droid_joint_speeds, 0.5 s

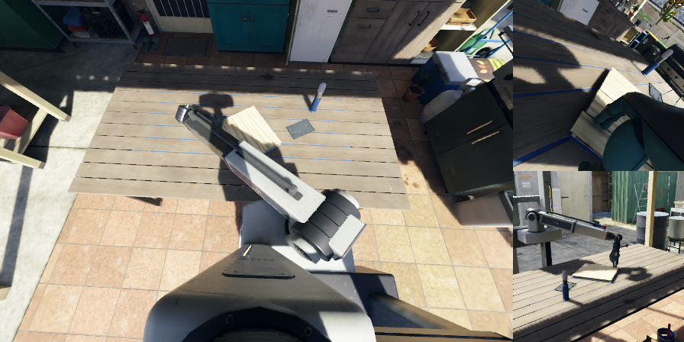R joints -47 75 260 -36 -86 111, 608 443 35, 1 0 -100, 54 -84 0, 57, tips 15 11 122, 23 84 123, 6 84 123, -8 31 78, -18 32 70. Torso joints 690. Base. Camera 10 175 884, 36 1 -93, 3 -100 0

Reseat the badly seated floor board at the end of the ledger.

[0.00, 0.00, 0.001, 0.00, 0.00, 0.00, 0.38, 0.000, 0.000, 0.000, 0.002, 0.002, -0.002, 0.002, -0.002, 0.000, 0.000, 0.000, 0.000, 0.000, 0.000, 0.000, 0.000, 0.000, 0.000, 0.000]
